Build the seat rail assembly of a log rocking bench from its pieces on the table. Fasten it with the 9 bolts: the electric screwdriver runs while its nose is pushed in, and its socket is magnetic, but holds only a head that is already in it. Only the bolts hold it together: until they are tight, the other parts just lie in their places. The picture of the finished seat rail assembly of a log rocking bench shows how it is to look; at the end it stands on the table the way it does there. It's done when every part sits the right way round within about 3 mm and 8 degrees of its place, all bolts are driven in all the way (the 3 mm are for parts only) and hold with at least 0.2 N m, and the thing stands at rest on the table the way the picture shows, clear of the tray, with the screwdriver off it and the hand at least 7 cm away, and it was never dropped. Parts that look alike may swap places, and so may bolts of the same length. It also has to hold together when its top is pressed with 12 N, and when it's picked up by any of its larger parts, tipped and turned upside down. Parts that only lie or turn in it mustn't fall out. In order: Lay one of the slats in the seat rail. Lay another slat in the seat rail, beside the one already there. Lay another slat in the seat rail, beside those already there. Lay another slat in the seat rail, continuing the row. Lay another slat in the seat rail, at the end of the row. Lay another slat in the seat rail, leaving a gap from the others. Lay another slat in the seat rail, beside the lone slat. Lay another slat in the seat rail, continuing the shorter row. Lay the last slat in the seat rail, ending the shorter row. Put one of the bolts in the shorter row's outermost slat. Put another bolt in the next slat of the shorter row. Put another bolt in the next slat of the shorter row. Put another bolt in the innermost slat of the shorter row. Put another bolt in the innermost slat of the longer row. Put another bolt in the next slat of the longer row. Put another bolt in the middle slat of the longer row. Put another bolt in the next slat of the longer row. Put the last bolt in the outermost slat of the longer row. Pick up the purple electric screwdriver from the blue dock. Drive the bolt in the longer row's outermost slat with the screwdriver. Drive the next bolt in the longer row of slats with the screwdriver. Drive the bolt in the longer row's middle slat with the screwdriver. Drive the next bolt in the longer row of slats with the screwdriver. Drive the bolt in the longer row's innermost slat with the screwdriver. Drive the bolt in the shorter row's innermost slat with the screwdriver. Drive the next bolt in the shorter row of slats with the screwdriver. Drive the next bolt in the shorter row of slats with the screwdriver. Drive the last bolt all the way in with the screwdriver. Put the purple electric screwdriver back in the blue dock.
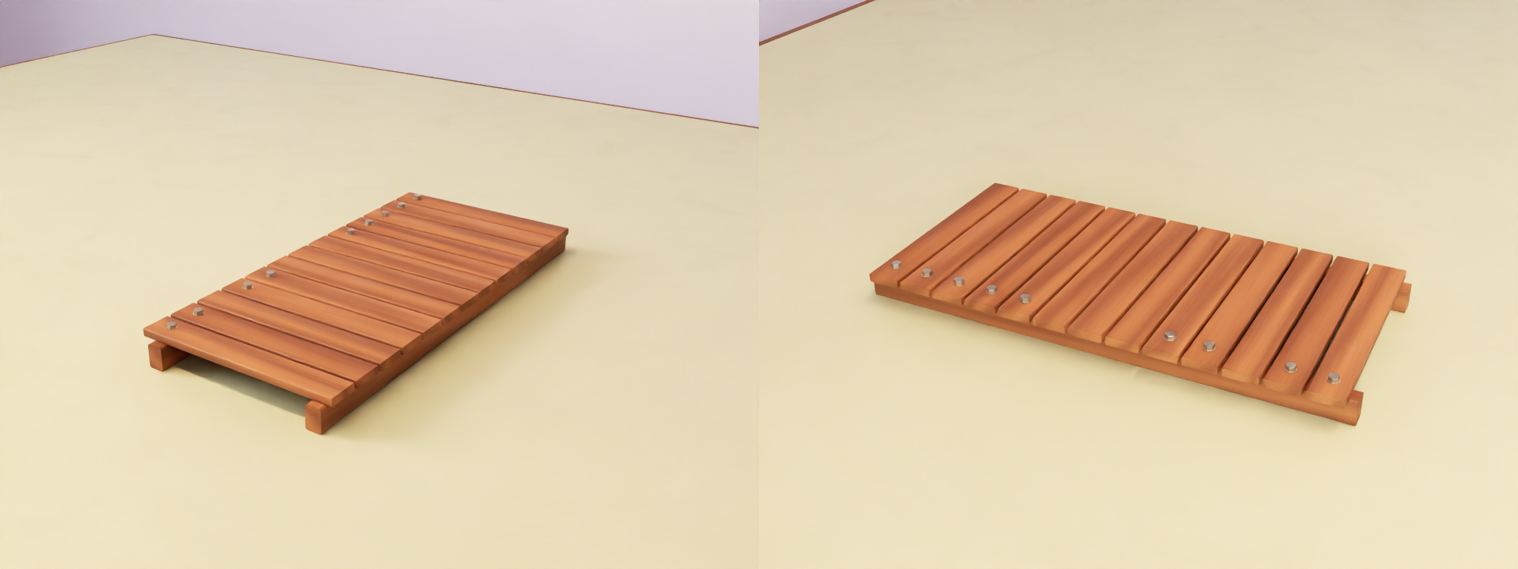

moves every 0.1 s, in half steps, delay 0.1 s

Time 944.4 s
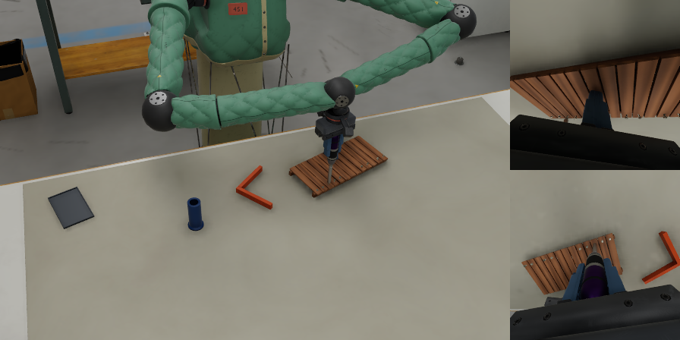C542 R560796600500600501413500451029e434756603 L567828629506591458599500514000e670745710

R499498501
hold
R497498503
hold
hold
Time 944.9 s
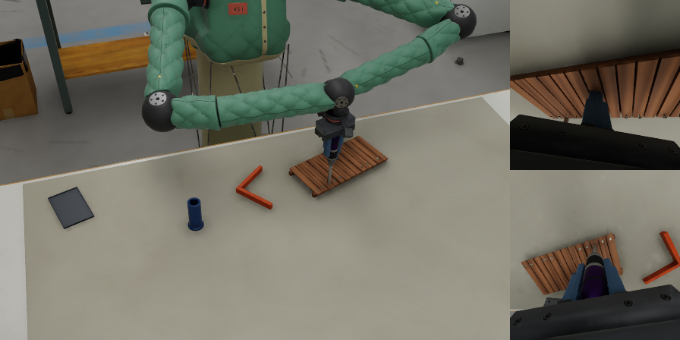C542 R560797600500600501413501452029e434757603 L567828629506591458599500514000e670745710

hold
R499496501
hold
R500496500
hold
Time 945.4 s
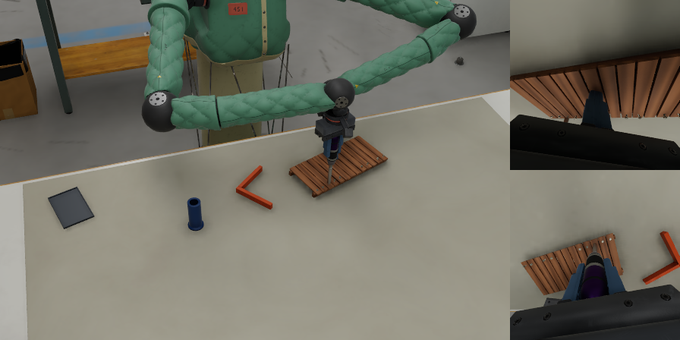C542 R560797600500600501412501452029e434757603 L567828629506591458599500514000e670745710

hold
hold
hold
hold
hold
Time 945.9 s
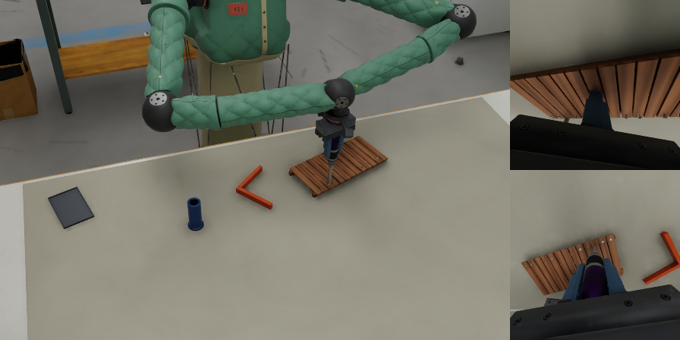C542 R560797600500600501412501452029e434757603 L567828629506591458599500514000e670745710

hold
hold
hold
hold
R499502501
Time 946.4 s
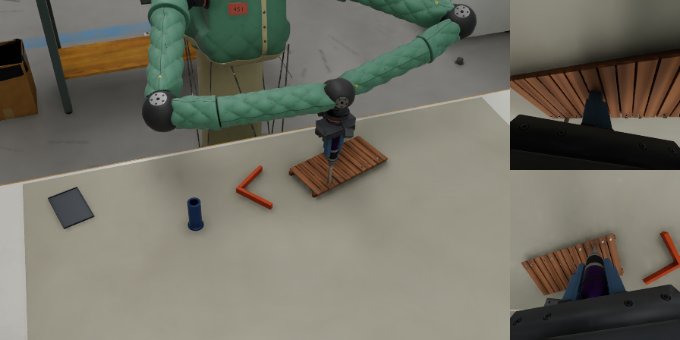C542 R560797600500600501412501452029e434757603 L567828629506591458599500514000e670745710

R497506503
R496510502
hold
R497506500500500500500
hold
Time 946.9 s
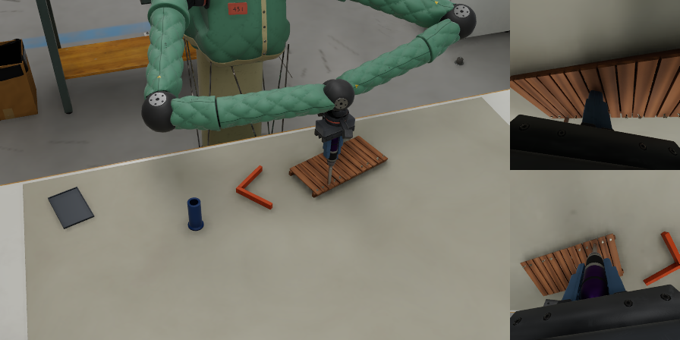C542 R560798600501600500413501452029e434758603 L567828629506590458599500514000e670745710

R499506501
R500506503
hold
R499506501
hold
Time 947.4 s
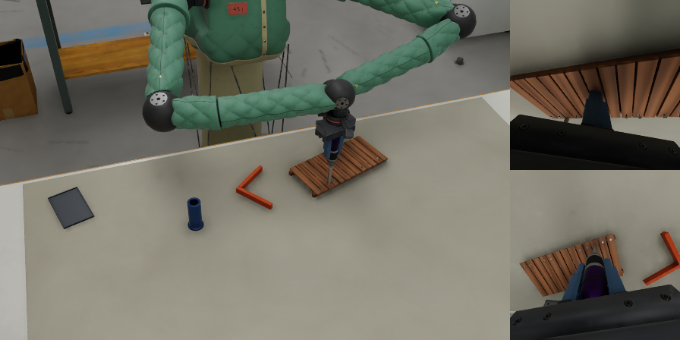C542 R560798600500600500413500452029e435757603 L567828629506590458599500514000e670745710

R497508500
hold
hold
hold
hold
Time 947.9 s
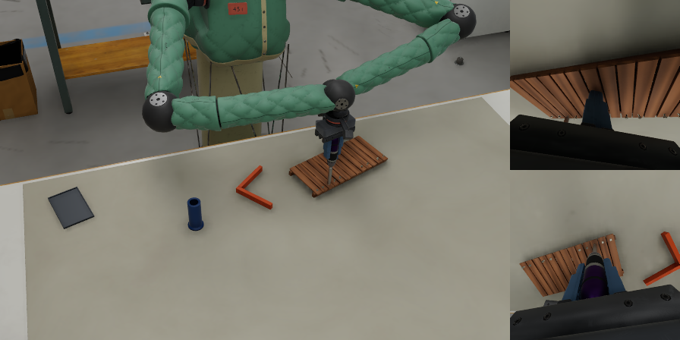C542 R560799600500600500413500452029e434758603 L567828629506591458599500514000e670745710

hold
R499508501
hold
hold
hold
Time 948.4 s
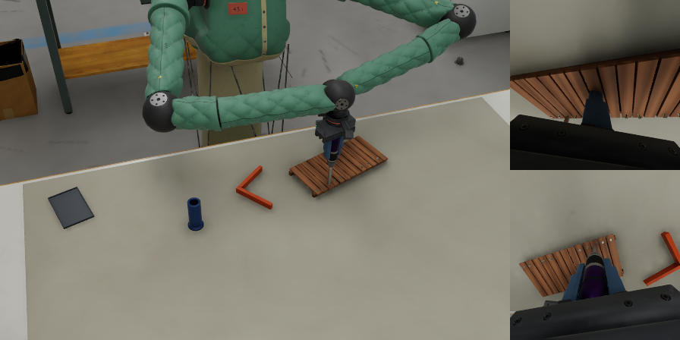C542 R560799600500600500413500452029e435758604 L567828629506591458599500514000e670745710

hold
hold
R497508500
hold
hold
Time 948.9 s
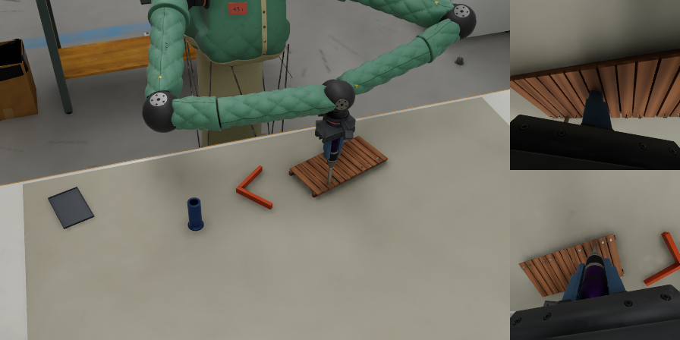C542 R560799600500600501413500452029e434758604 L567828629506591458599500514000e670745710

hold
hold
hold
R499508501
hold
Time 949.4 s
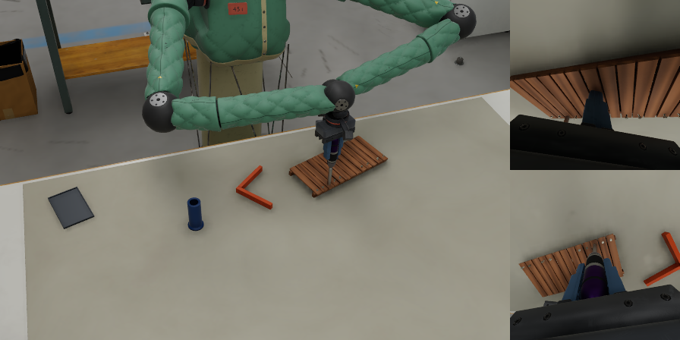C542 R560799600500600501413500452029e434758604 L567828629506591458599500514000e670745710

hold
hold
hold
hold
hold
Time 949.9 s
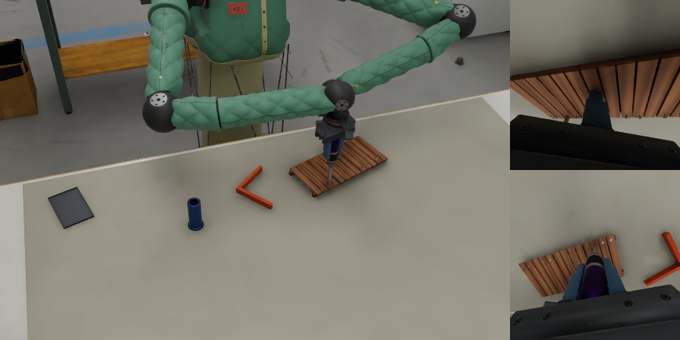C542 R560799600500600500413500452029e435758604 L567828629506591458599500514000e670745710

R497508500
hold
hold
hold
hold
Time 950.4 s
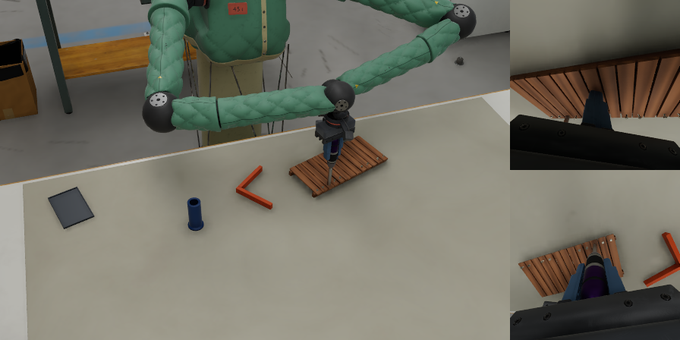C542 R560800600500600501413500451029e434758604 L567828629506591458599500514000e670745710

hold
hold
hold
hold
hold
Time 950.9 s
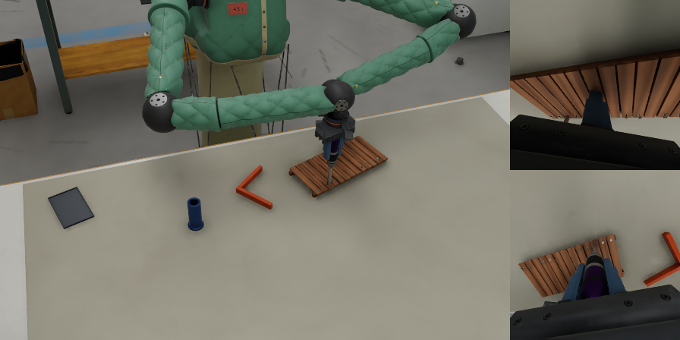C542 R560800600500600501413500451029e434758604 L567828629506591458599500514000e670745710

hold
hold
hold
hold
hold
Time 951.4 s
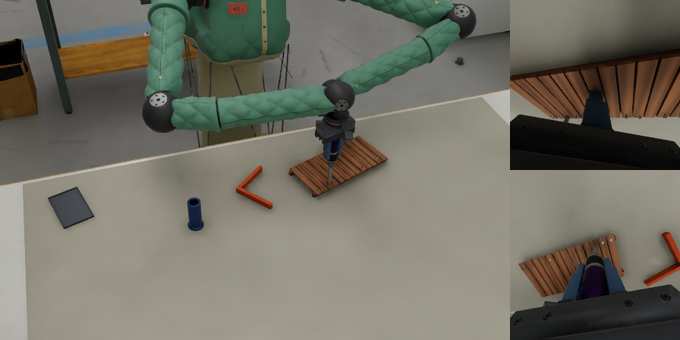C542 R560800600500600501413500451029e434758604 L567828629506591458599500514000e670745710

hold
hold
hold
hold
hold
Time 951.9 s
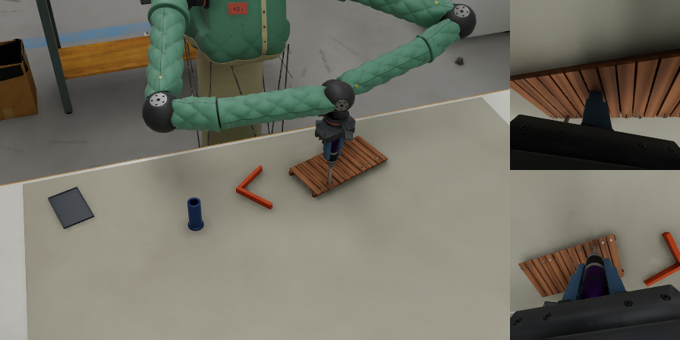C542 R560800600500600501413500451029e434758604 L567828629506591458599500514000e670745710

hold
hold
hold
hold
hold
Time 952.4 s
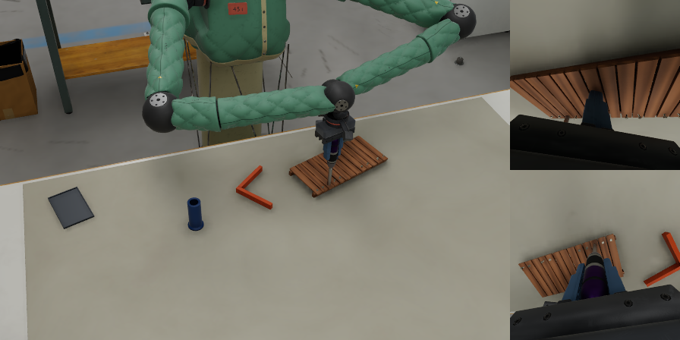C542 R560800600500600501413500452029e434758604 L567828629506591458599500514000e670745710

hold
hold
hold
hold
hold
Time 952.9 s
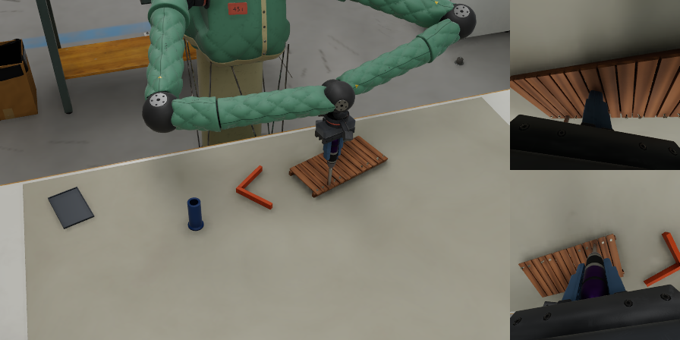C542 R560800600500600501413500452029e434758604 L567828629506591458599500514000e670745710

hold
hold
hold
hold
hold
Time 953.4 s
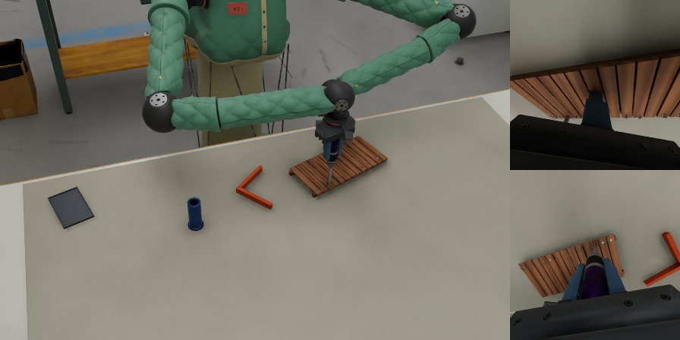C542 R560800600500600501413500452029e434758604 L567828629506591458599500514000e670745710

hold
hold
hold
hold
hold
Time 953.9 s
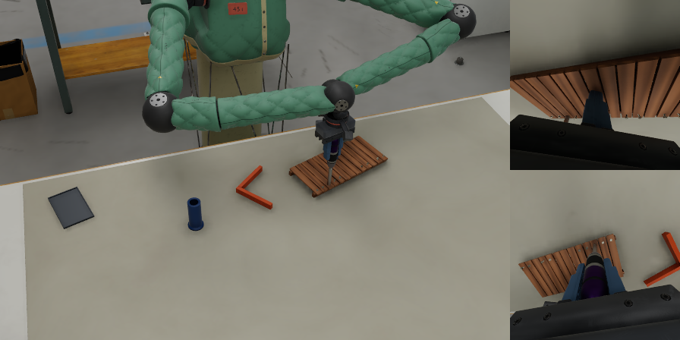C542 R560800600500600501413500452029e434758604 L567828629506591458599500514000e670745710

hold
hold
hold
hold
hold
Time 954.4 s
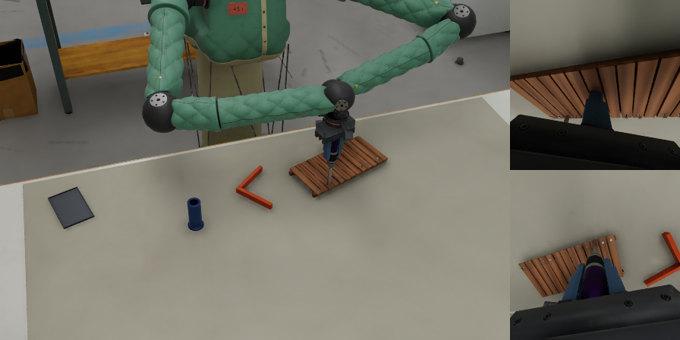C542 R560800600500600501413500452029e434758604 L567828629506591458599500514000e670745710

hold
hold
hold
hold
hold
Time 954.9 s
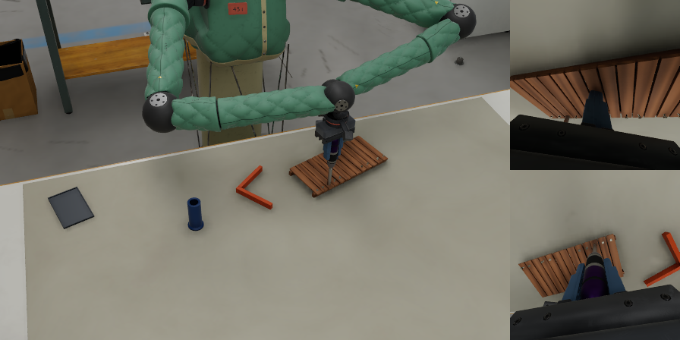C542 R560800600500600501413500452029e434758604 L567828629506591458599500514000e670745710

hold
hold
R499504501
R499498501
R499490501
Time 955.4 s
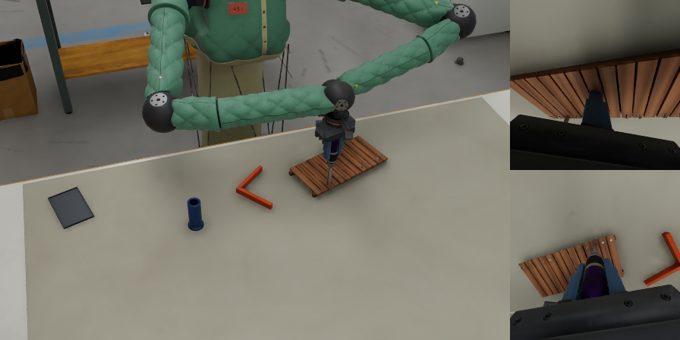C542 R560799600500600501413500452029e434758604 L567828629506591458599500514000e670745710

R497482500
R500472503
R505460510
R512464519
R519478523
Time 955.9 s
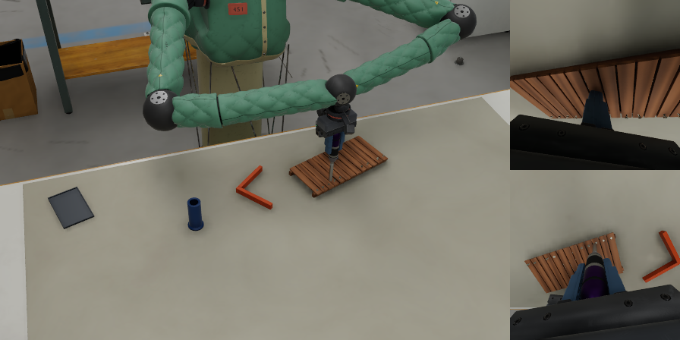C542 R561794601500600500412500452029e435756603 L567828629506591458599500514000e670745710

R519492523
hold
R502498504
R499496501
hold
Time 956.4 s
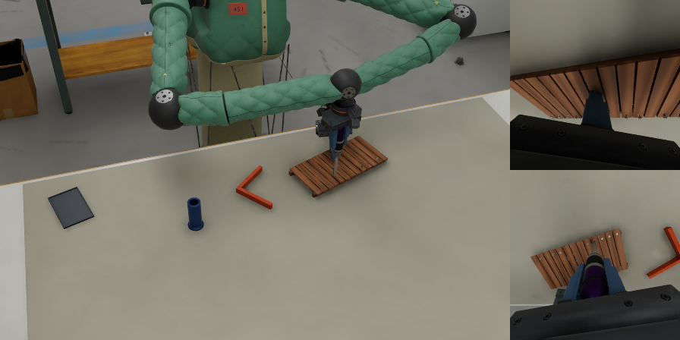C542 R564792604500600500412500452029e439755603 L567828629506591458599500514000e670745710

hold
hold
hold
hold
hold
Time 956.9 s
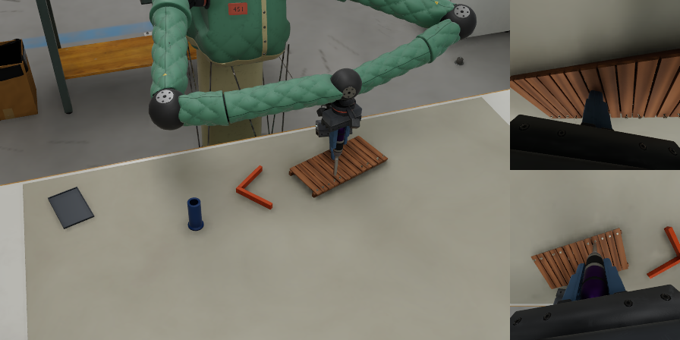C542 R564792604500600500413500452029e439755603 L567828629506591458599500514000e670745710

hold
hold
hold
hold
hold
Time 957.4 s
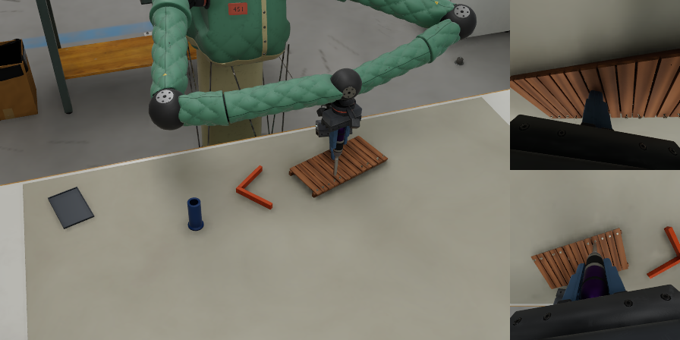C542 R564792604500600500413500452029e439755603 L567828629506591458599500514000e670745710

hold
hold
hold
hold
hold
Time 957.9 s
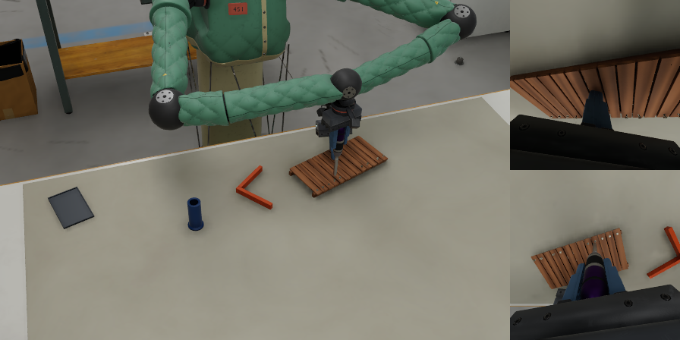C542 R564792604500600500413500452029e439755603 L567828629506591458599500514000e670745710

hold
hold
hold
hold
hold
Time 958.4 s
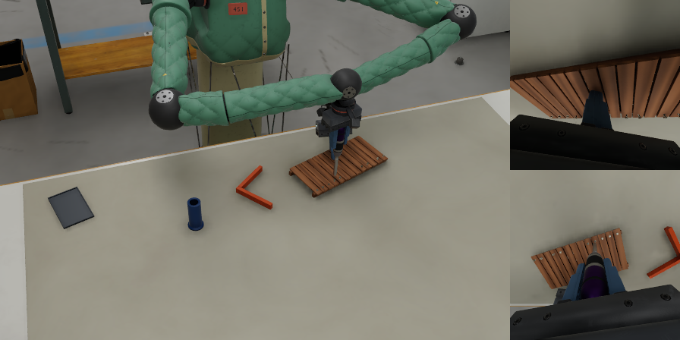C542 R564792604500600500412500452029e439755603 L567828629506591458599500514000e670745710

hold
hold
hold
hold
hold
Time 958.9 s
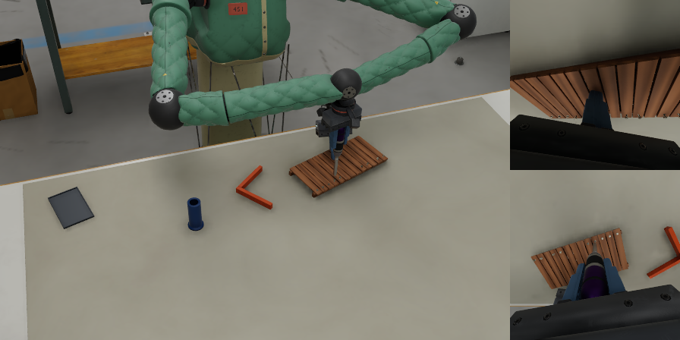C542 R564792604500600500412500452029e439755603 L567828629506591458599500514000e670745710

hold
hold
hold
hold
hold
